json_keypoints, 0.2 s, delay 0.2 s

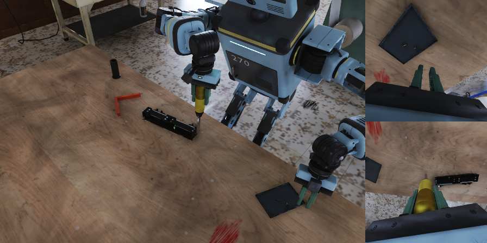R 517 40 287, 0 0 -100, 31 -95 0, 35. L 491 475 75, 31 8 -95, -22 97 0, 17. Base. Camera 1111 494 879, -54 -49 -68, -67 74 1
{"right": {"points": [517.2, 40.4, 406.7, 508.7, 66.4, 286.7, 525.9, 14.5, 286.7]}, "left": {"points": [453.9, 465.5, 188.3, 487.3, 492.5, 74.8, 495.5, 456.6, 74.6]}, "base": [0.0, 0.0, 0.000]}

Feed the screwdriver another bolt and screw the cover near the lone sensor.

{"right": {"points": [517.3, 40.5, 406.7, 510.2, 61.9, 286.7, 524.4, 19.0, 286.7]}, "left": {"points": [460.3, 425.7, 176.3, 481.1, 468.7, 65.5, 499.4, 452.8, 65.4]}, "base": [0.0, 0.3, 0.000]}
